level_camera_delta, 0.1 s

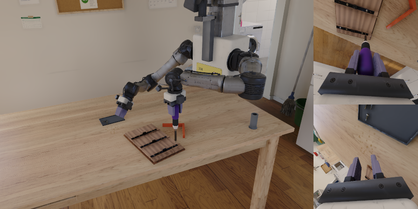R -255 686 1314, -45 76 -48, 47 65 60, 28. L 64 539 1046, -1 100 0, 80 0 61, 34. Base. Camera 763, -2 43 90, 100 4 0

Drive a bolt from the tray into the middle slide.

R485504502496508484500 L500499500500500500467
